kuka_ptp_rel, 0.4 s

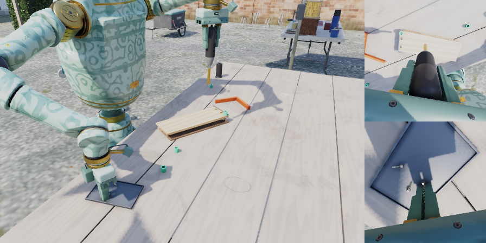R joints 42 78 -70 100 91 -69 160, 355 -467 15, 0 0 -100, 90 -44 0, 2. L joints 114 17 -91 88 145 -117 75, 476 45 362, -1 0 -100, -57 -82 0, 36. Torso joints 330. Base. Camera 813 -886 577, -38 79 -48, 90 44 0

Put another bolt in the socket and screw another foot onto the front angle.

R: PTP_REL {A1 2.13, A2 3.95, A3 1.93, A4 5.27, A5 4.34, A6 -3.86, A7 1.42}
R: GRIP(4.4)
L: PTP_REL {A1 0.00, A2 0.04, A3 0.00, A4 0.08, A5 0.00, A6 0.02, A7 0.03}
L: GRIP(25.8)
